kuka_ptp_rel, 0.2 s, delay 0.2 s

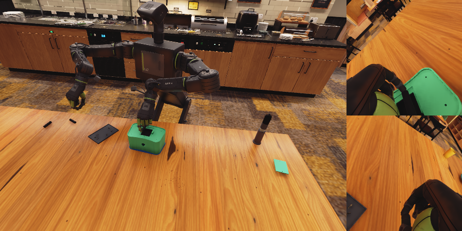R joints 89 56 -90 115 55 -73 66, 510 -219 161, 0 0 -100, 100 -3 0, 0, tips 15 43 106, 19 51 108, 6 44 69, -10 41 61, -22 40 55. L joints 99 41 -112 130 45 -83 108, 433 140 123, 5 1 -100, -98 -19 -5, 30, tips 15 -15 124, 15 -76 125, 6 -45 63, -10 -43 56, -22 -42 51. Torso joints 368. Base. Camera 1037 582 748, -73 -33 -59, -44 90 5

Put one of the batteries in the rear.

L: PTP_REL {A1 -0.93, A2 -0.58, A3 -0.24, A4 -0.83, A5 -0.21, A6 -0.47, A7 0.69}
L: GRIP(15.5)
